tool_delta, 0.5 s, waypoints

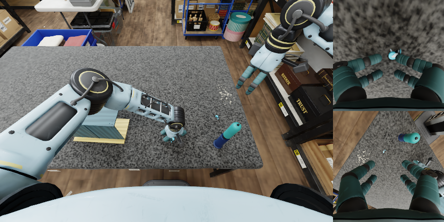R 289 344 329, 0 100 0, -71 0 -71, 56, tips 18 -36 131, 19 36 131, -19 36 131, -19 -36 131. L 34 674 261, -2 100 4, -93 0 -36, 23, tips 19 20 109, 19 -19 109, -19 -20 109, -19 20 109. Base. Head 0 58. Camera 1443, 0 85 53, 100 0 0

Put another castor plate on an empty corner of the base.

R500500500500500500501t500500500i500500500m500500500r500500500 L500519508500500500499t500500500i500500500m500500500r500500500 B500500500
